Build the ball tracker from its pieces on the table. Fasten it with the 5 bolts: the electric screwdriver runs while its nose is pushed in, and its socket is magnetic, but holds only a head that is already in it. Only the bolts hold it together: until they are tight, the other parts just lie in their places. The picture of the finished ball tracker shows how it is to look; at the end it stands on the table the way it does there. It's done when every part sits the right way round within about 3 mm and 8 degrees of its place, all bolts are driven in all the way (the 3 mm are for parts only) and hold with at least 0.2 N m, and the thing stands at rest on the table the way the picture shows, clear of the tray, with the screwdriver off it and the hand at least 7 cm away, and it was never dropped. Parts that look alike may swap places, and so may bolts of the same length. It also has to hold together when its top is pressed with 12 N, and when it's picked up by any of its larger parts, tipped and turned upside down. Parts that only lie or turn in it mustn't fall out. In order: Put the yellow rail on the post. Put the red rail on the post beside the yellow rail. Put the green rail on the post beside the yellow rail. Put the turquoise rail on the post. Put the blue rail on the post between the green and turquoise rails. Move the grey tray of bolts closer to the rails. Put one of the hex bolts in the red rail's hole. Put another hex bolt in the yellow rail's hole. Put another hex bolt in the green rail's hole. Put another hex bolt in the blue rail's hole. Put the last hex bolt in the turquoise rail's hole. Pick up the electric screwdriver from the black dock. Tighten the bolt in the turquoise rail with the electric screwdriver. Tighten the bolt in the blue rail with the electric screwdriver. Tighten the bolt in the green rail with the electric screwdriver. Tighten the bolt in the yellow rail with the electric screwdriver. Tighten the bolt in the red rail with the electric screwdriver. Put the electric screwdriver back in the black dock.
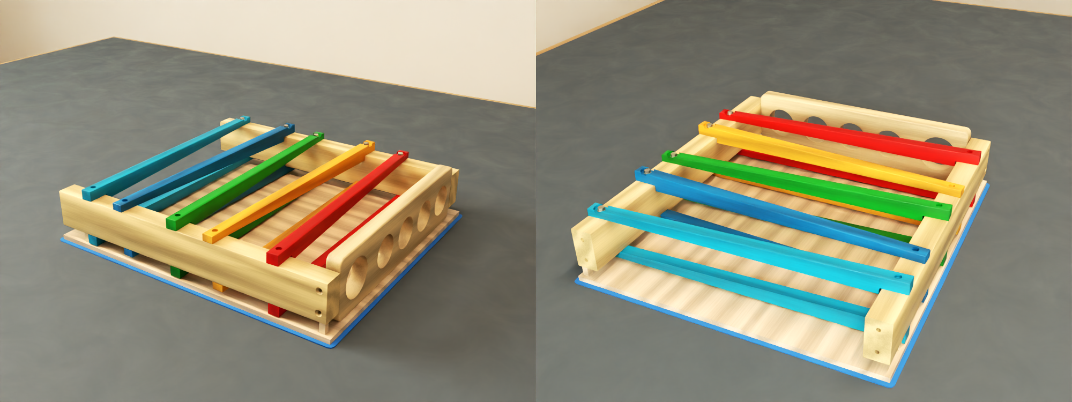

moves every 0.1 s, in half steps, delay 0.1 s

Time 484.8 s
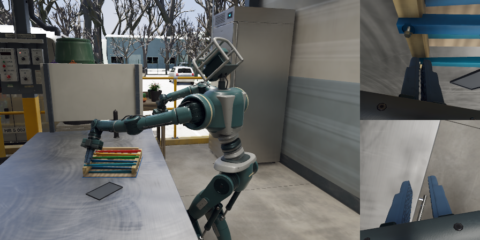C513 R459620730477593529575498566024e544549718 L376641584486585450596498471005e444582569

L501504502
hold
L501502502
L500502500
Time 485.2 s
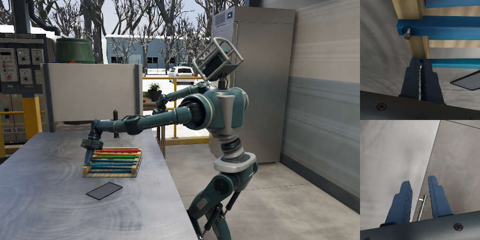C513 R459620730477593529575498566024e544549718 L376642584486585450596498471005e444582570

hold
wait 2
Le496478500
hold
hold
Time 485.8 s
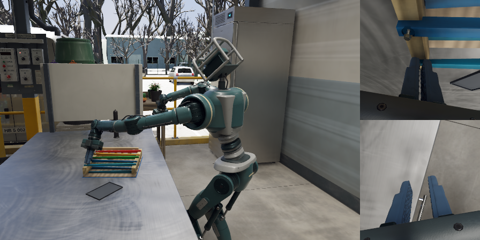C513 R459620730477593529575498566024e544549718 L376642584486585450596498471005e444580570

hold
hold
hold
hold
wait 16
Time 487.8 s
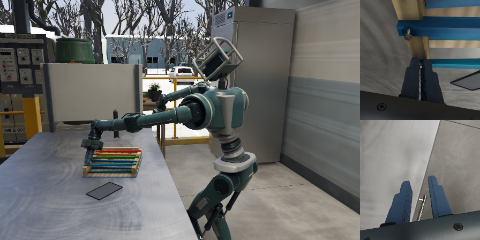C513 R459620730477593529575498566024e544549718 L376642584486585450596498471005e443579570

hold
hold
hold
hold
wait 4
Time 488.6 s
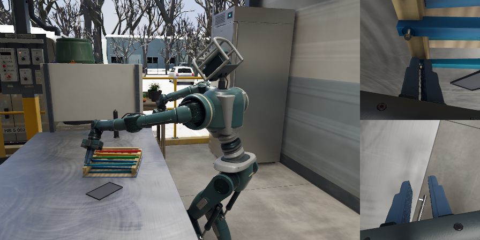C513 R459620730477593529575498566024e544549718 L376642584486585450596498471005e443579570

hold
hold
hold
hold
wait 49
